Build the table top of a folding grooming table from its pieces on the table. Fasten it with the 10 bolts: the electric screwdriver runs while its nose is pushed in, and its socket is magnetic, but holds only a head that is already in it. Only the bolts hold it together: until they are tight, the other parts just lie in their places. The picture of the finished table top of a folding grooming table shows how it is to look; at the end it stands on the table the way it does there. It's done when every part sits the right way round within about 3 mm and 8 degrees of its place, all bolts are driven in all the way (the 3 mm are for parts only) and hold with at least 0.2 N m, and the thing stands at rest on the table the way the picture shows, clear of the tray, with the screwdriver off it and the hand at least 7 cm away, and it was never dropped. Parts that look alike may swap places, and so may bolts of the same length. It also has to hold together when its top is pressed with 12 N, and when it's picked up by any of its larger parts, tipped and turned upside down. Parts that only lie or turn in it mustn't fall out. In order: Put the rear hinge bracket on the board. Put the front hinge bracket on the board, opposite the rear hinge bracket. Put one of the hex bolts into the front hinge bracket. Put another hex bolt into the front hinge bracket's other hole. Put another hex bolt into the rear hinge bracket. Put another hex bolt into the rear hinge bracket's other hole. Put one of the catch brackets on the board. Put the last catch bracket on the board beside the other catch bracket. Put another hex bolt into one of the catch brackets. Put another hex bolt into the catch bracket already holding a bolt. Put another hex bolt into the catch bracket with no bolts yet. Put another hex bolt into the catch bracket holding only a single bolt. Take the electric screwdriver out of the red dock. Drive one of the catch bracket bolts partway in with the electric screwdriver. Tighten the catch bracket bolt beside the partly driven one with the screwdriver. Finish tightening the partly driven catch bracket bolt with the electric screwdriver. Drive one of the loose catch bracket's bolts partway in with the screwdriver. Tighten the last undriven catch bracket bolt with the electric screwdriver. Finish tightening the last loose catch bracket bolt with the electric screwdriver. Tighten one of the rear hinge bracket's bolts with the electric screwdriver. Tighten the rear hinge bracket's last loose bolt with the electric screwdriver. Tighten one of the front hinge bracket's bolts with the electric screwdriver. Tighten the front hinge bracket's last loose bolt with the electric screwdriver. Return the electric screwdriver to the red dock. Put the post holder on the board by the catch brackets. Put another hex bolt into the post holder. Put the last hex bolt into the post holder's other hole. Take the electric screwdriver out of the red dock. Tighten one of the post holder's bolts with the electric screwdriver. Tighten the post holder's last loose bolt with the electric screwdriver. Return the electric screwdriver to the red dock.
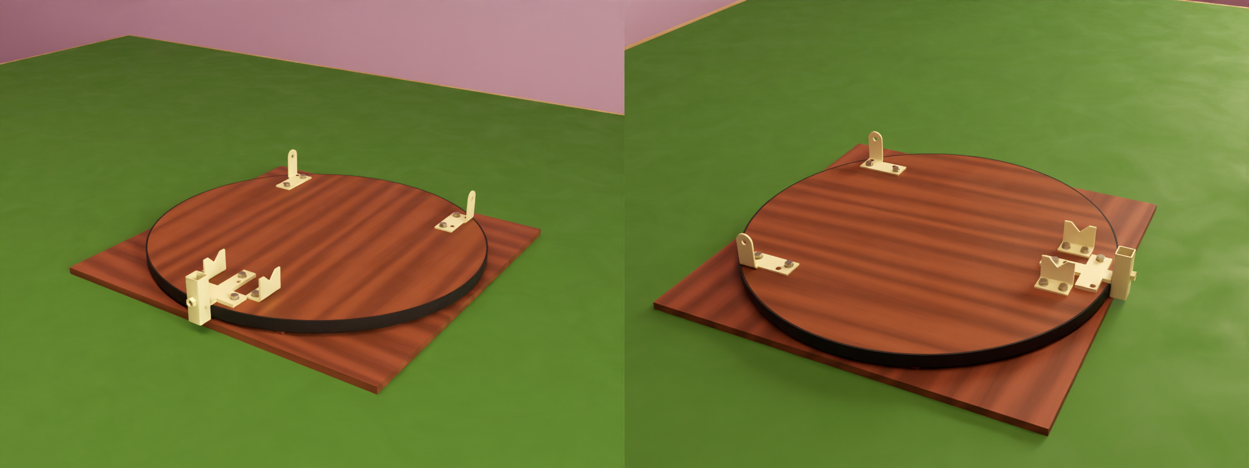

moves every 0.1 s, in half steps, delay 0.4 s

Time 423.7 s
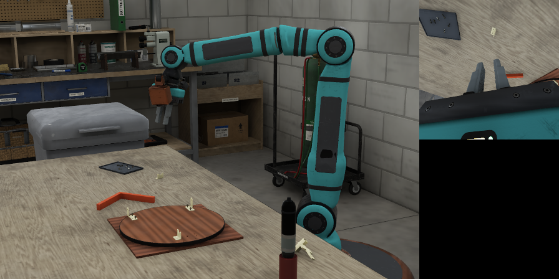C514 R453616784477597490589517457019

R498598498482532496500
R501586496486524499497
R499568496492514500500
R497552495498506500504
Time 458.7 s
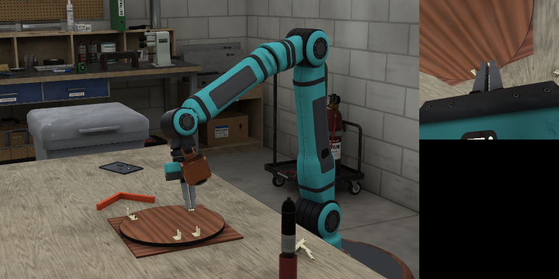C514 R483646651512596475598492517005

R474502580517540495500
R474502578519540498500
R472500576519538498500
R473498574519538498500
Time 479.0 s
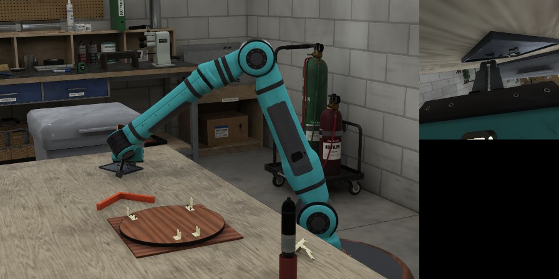C514 R422658818503553585400500503006

R532486380484484470500
R535494376482484470500
R535496376480482469500
R535496376480482469500
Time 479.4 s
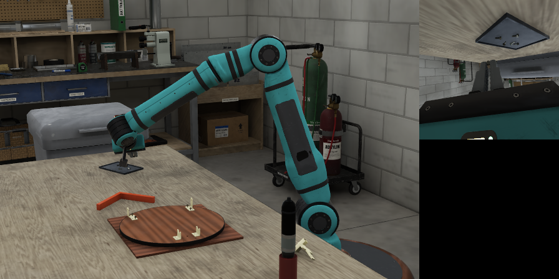C514 R426648805504558581401514495006

R535496376478480469500
R535500378478478469500
R534502380478478469500
R534502380477476471500
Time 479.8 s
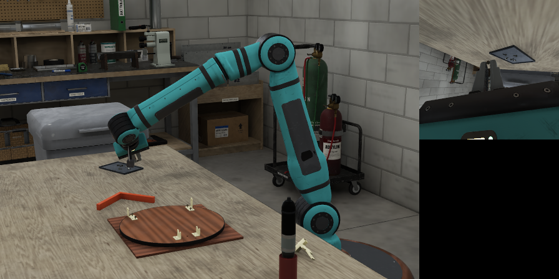C514 R432647782507566575407531482006

R535502378477476471500
R536500381475476473500
R533498384475476473500
R533496386475474473500
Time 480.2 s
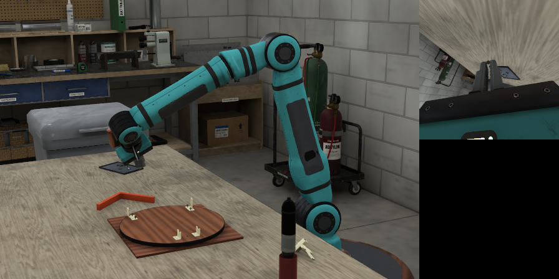C514 R438647759511573567418545464006

R535494387475474473500
R535496387475474474500
R533496388474474476500
R531498388474472476500
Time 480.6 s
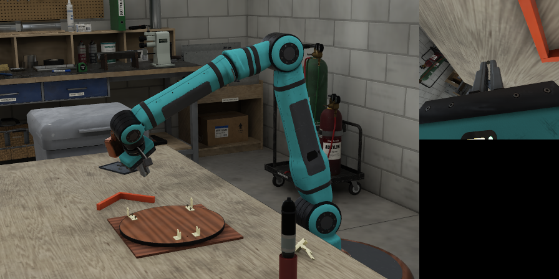C514 R443647740514579559432551447006

R531498386474472478500
R532500384474472478500
R534500382473472480500
R536502383473470480500
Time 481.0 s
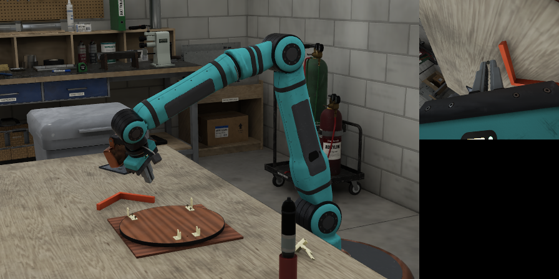C514 R449646716518586548454551427006

R536500381471470480500
R537500379471470482500
R537500375471472482500
R537500375473472484500
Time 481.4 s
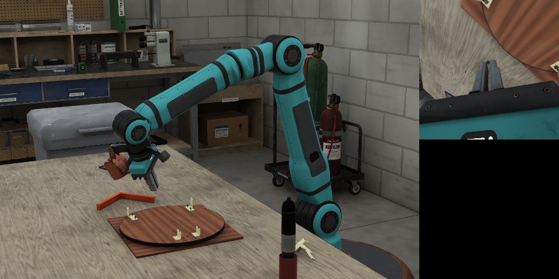C514 R455646695522590538476543413006

R535498376473472484500
R534496380472472486500
R534500380472474488500
R534502382473474491500
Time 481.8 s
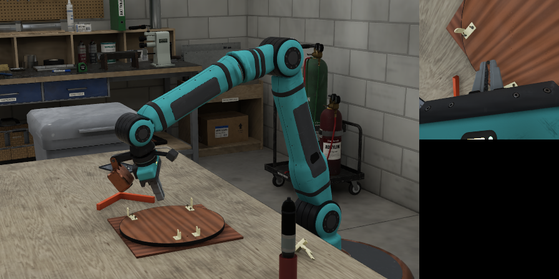C514 R461646675525592529496531405006

R533504384475476491500
R531514398479478492500
R522530421481482492500
R515544448485488495500
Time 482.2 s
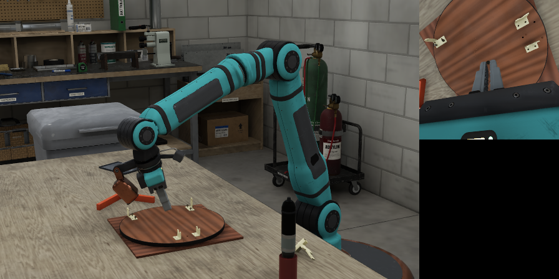C514 R468646649529594517518512402006

R505546475
R502536492
R500520500
hold
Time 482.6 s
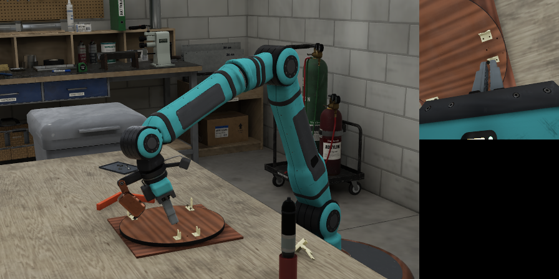C514 R473649632532594511531500405006

hold
hold
hold
hold
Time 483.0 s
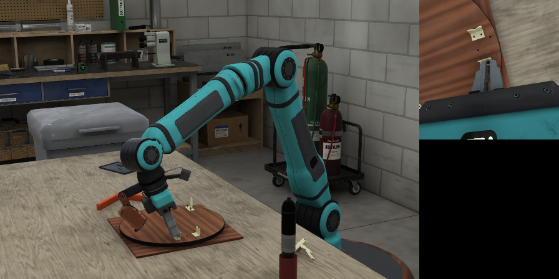C514 R474656629533594508533496406006

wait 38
R500500500
R500502498500498500500
R500504498
R500502500
R500502502
hold
R502500502
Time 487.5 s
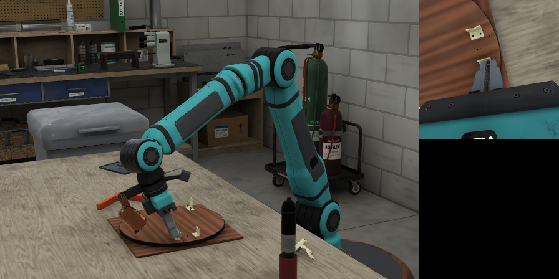C514 R473657628533594508534496406006

R502500502
hold
hold
hold
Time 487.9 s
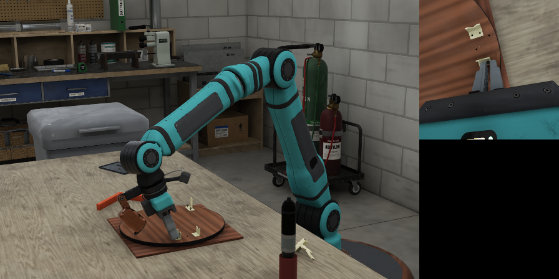C514 R473658628533594508534496406006

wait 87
R500498502500500500515
R500498502500500500504
hold
R502482502
R501458504
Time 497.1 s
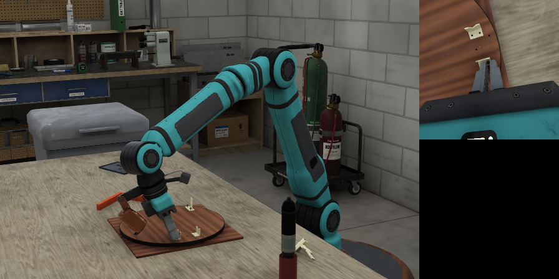C514 R473658628533594508534496406006

R498442522502508500500
R489440547508518502500
R478456577514528501500
R468472598518536500500
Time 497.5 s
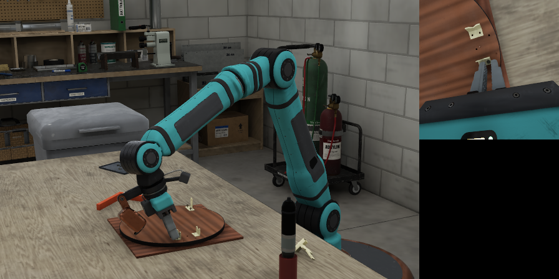C514 R473658628533594508534496406010

R463488611520538500500
R463494613520538502500
R467496612520538502500
R468496608520538502500
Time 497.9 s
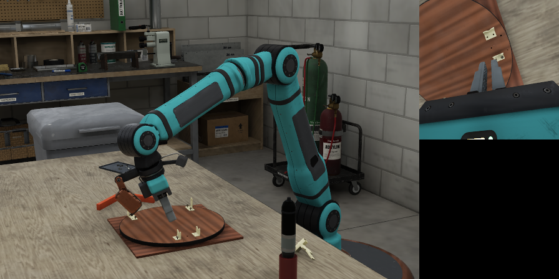C514 R471648638533594509522502402010

R465496603522538502500
R466496599522538504500
R466496597522538504500
R469498596522538504500
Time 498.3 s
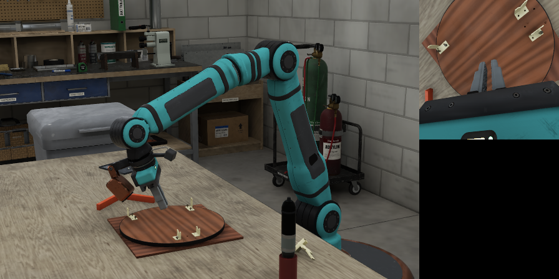C514 R465647656535593512500512401010

R469500596524538503500
R469500594524538505500
R469500594524538505500
R471500592524538505500
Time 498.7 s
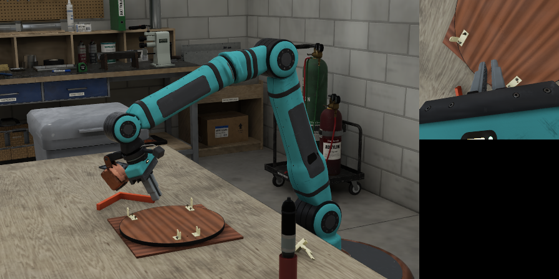C514 R458646676537592514472526408010

R469500592524538505500
R468498589524536505500
R466496589523536507500
R468498587523536507500
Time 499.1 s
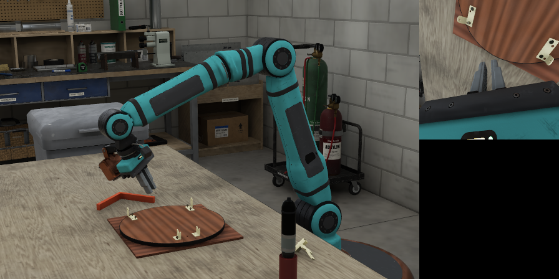C514 R452646694539590518449537422010

R469498585523536507500
R470498586523536507500
R470498588525536507500
R472498590525536507500
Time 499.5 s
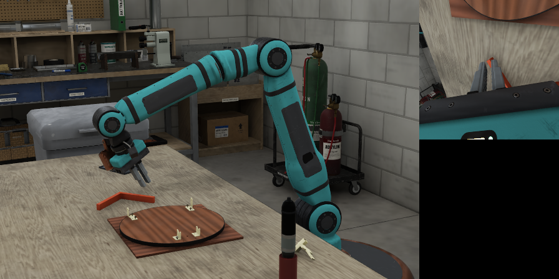C514 R446646711541589521431545443010

R472498588525536507500
R472498588525536507500
R470500588525536507500
R470500590525536507500
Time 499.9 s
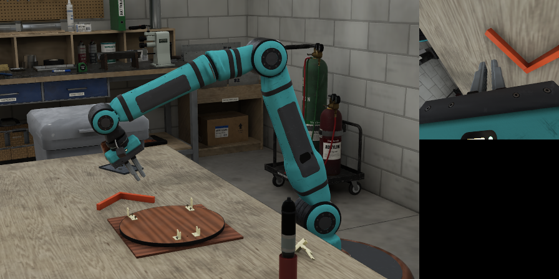C514 R440646727543587523418548468010

R470498590525536507500
R470496590525534509500
R470496590527534509500
R468498589527534509500
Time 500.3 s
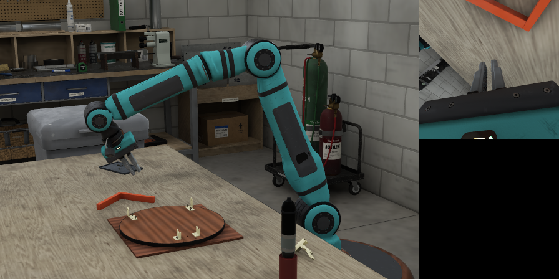C514 R435646743545585526412547496010

R467500591527534509500
R467502593527534509500
R469498596527534509500
R468498598527534509500
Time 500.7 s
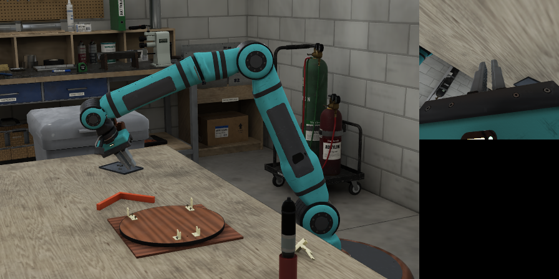C514 R429646761547584529412541524010

R469498604526534511500
R468500606526532511500
R468504606526532511500
R467510602527532509500
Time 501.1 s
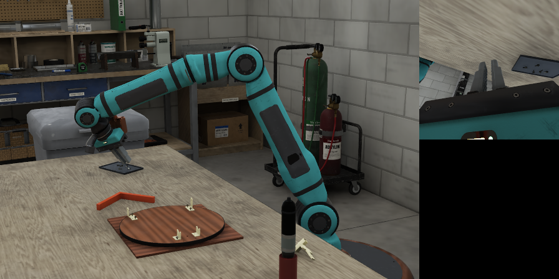C514 R423647776549582531417531547010

R470520590525528509500
R478532571521524508500
R486538548517518507500
R492538529513514507500
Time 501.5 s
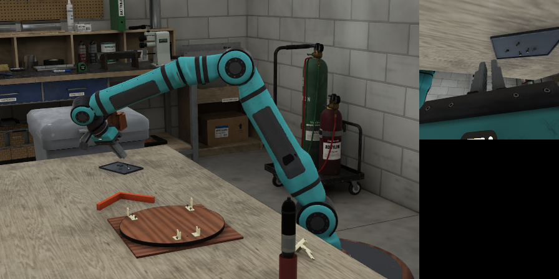C514 R416647798550580533430515570010

R497528514
R499514504
R502502500502500500500
hold
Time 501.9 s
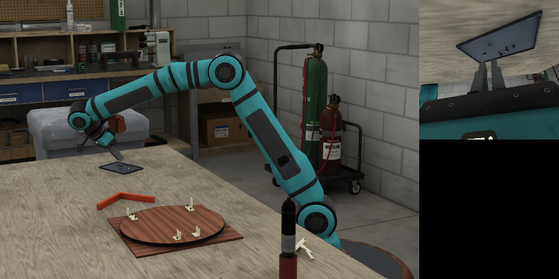C514 R412654811552578535441502581010

R502496498
hold
hold
hold
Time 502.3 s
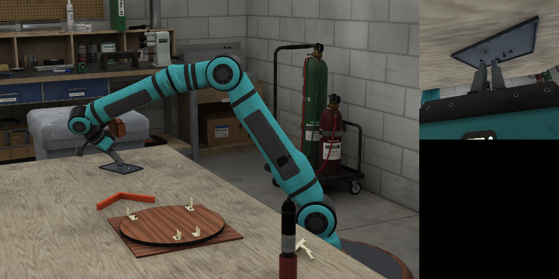C514 R411657812552578536443499582010

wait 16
R502498498500500498500
R502504498508502489500
R500508498515502478500
R500514498520502471500
R500514498520502471500
R502514498517502477500
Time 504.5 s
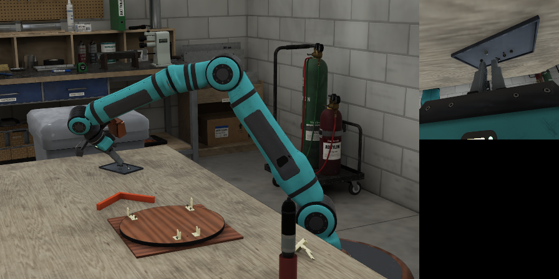C514 R411657812553577537443500582010

R500512498512500482500
R502506498506500489500
R502500498503500495500
hold
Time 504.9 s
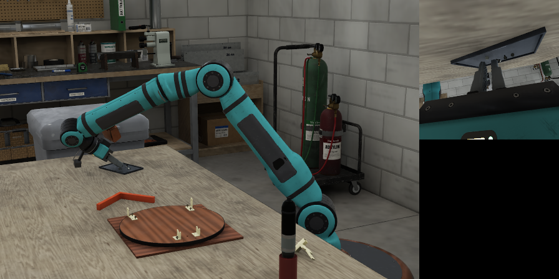C514 R411660812563564543444499583010

R502498498500500500496
hold
R502498500500500500496
hold
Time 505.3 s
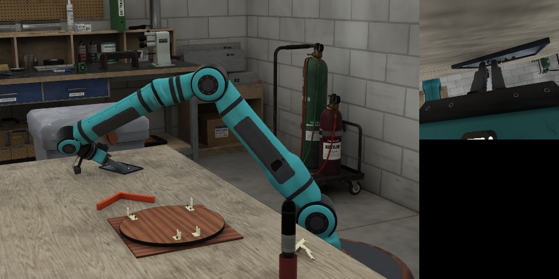C514 R411661812569556546444499583010

hold
R502498498500500500497
hold
hold
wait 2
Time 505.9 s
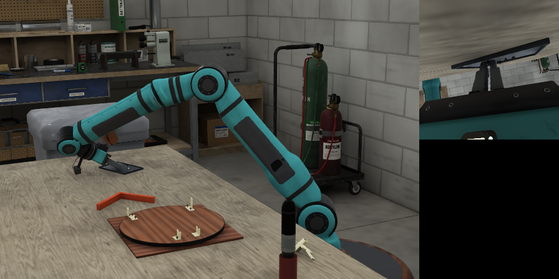C514 R411662812569556546444500583006

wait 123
R502494498
R505476495498498502500
R509454487494496499500
R517434467484492497500
R524430444477488493500
R531444418471482492500
R539462400467480491500
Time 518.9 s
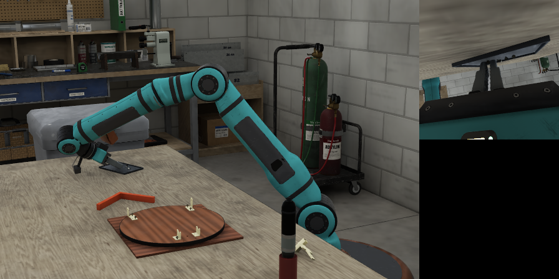C514 R411660811569556546444500583006

R540480392465478491500
R540488392465478491500
R537494395465478491500
R535498397465478491500
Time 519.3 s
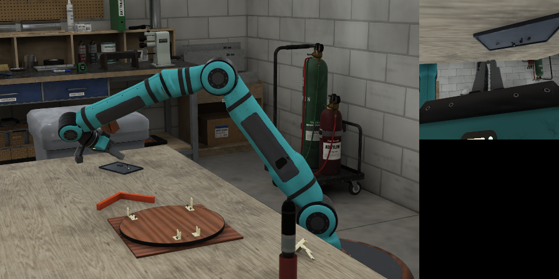C514 R415649800567560544437515576006

R533498396465476493500
R533498396465476493500
R535496397465476493500
R536494401467476493500
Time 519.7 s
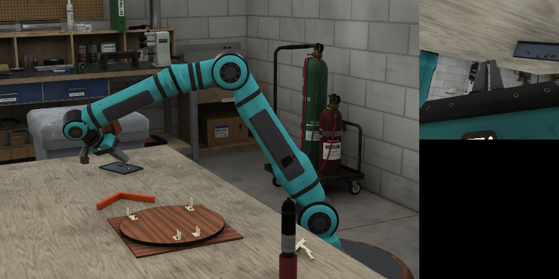C514 R422647780565565540428534561006

R536496403466474495500
R535496405466474495500
R535498405466474495500
R533498405466474495500
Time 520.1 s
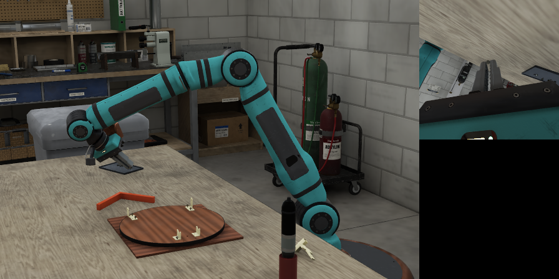C514 R428647761562570535422549539006

R533498405466472497500
R533498407468472498500
R533498409468472498500
R531496408468472498500
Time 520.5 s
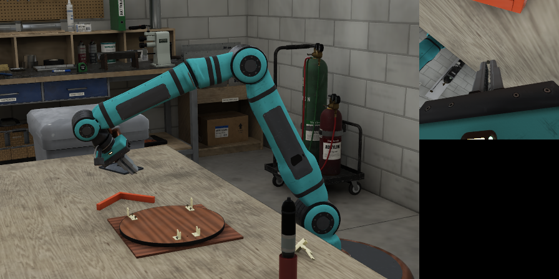C514 R434647745559574531420557517006

R531496408468472498500
R531498408468470498500
R531500408470470498500
R531500408469470500500
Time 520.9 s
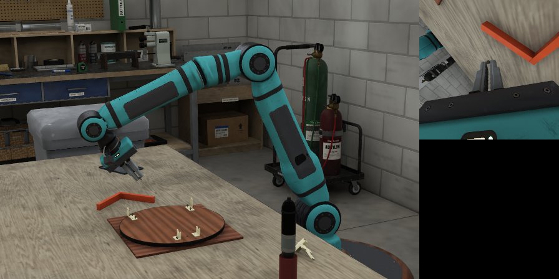C514 R440647726555579525421560486006

R533498409469470500500
R535498409469470502500
R535500409471470502500
R535500409471470502500
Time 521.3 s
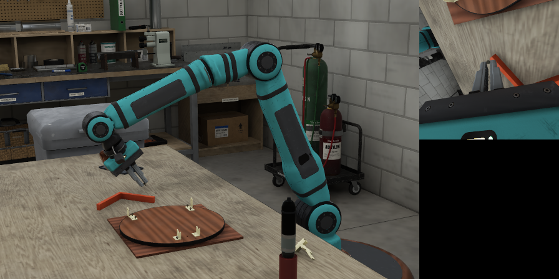C514 R446647708552583520427555460006

R535500405471468502500
R536500403471468502500
R536498401471468502500
R537498399471468502500
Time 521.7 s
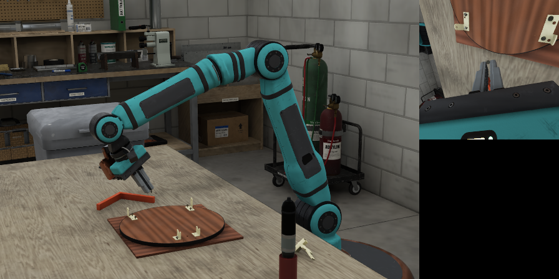C514 R451647693548586515436547439006

R535496395473468505500
R536498393473468505500
R536500391473468505500
R539504389474468505500
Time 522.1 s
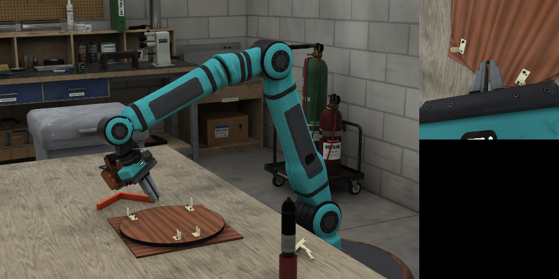C514 R457647675545589510451533419006

R541506390474468507500
R537510397476470507500
R528522420480476506500
R517536446485482503500
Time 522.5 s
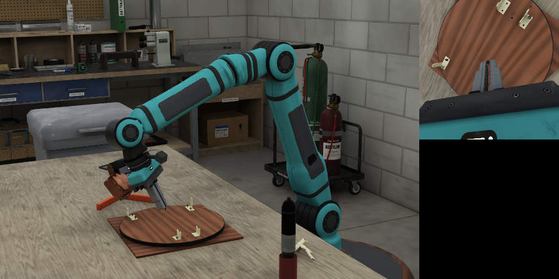C514 R465647653541591503472515405006

R507542475491490502500
R502540490
R500524500
hold
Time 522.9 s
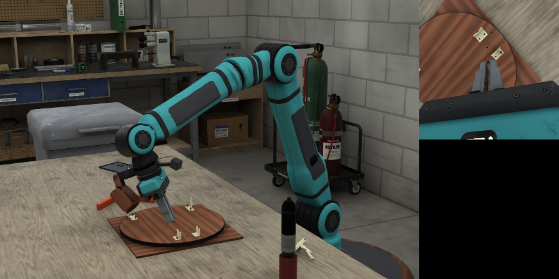C514 R471650635537593498490502401006

hold
hold
hold
hold
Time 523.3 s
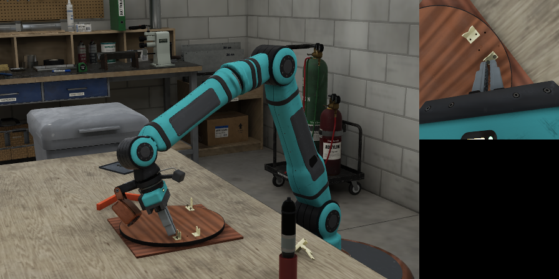C514 R472657632536593497493499400006

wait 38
R502498500500498500500
R502500500498494498500
R502502500498492498500
hold
R502500502
R502500502
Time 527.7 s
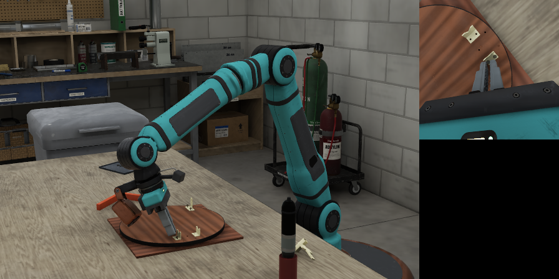C514 R472657632536593497493499400006

hold
hold
hold
hold
